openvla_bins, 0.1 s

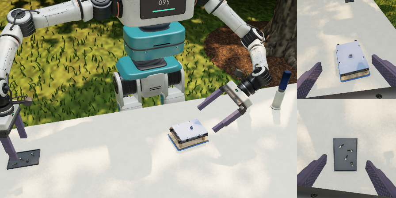R -479 173 1026, 1 80 60, 7 60 -80, 100. L 239 74 1112, -76 62 19, -28 -57 77, 128. Base. Camera 831, 0 -80 -60

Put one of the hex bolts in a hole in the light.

129 128 127 126 141 138 119 128 128 128 128 128 128 255 128 128 128
